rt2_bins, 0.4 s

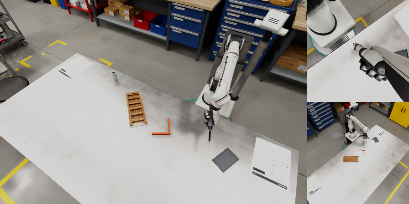R 397 -16 821, 15 -64 -76, -24 72 -65, 0, tips 92 136 114, 31 54 86, 7 51 77, -17 52 68, -40 54 86. Base. Camera 1151 51 1847, -54 -32 -78, -51 86 0

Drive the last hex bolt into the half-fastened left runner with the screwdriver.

0 92 108 122 148 133 75 255 128 128 128 128 128 128 128 128 128 128 128 128 128 128 128 128 128 128
